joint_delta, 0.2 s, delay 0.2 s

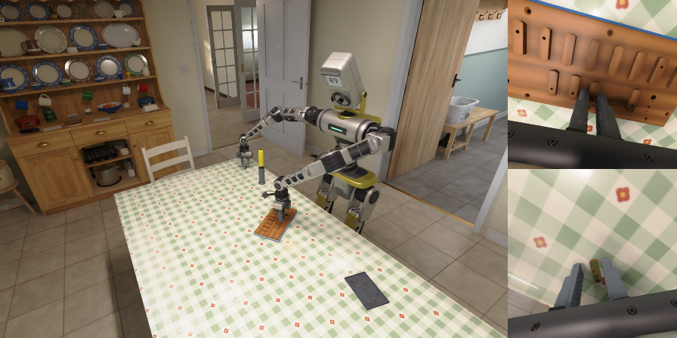R joints 35 82 -75 58 -72 53 -77, 279 -654 26, 0 0 -100, 71 -70 0, 28. L joints 86 -2 -127 70 -80 54 9, 444 -14 40, -1 1 -100, -87 -50 0, 11. Torso joints 455. Base. Camera 1137 885 936, -46 -76 -47, -84 54 -5

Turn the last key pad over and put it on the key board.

R495480499475504494489500 L488494499484502501492489 B500500500
